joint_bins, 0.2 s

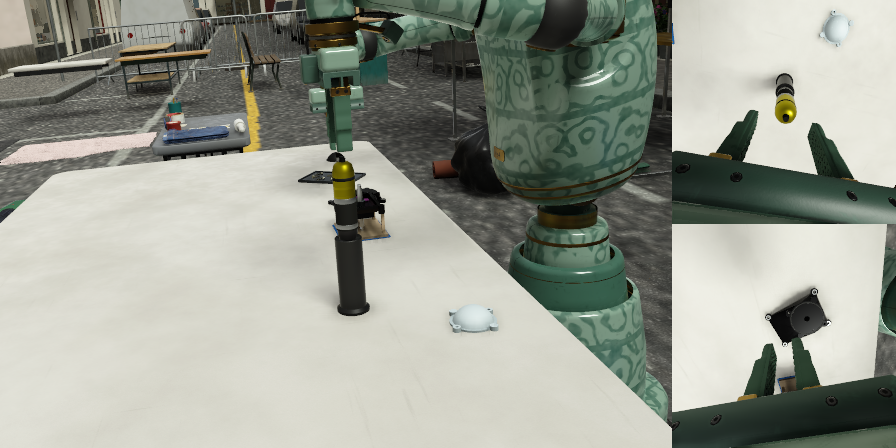R joints 89 29 -82 103 119 -115 20, 481 -99 136, 0 1 -100, -100 -2 0, 20. L joints 102 58 -76 73 134 -131 62, 554 453 254, 0 0 -100, 0 100 0, 59. Torso joints 265. Base. Camera 680 1366 428, -11 -95 -31, -99 14 -8

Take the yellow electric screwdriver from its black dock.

128 128 128 128 128 128 128 46 114 131 132 131 114 144 117 137 128 128 128 128
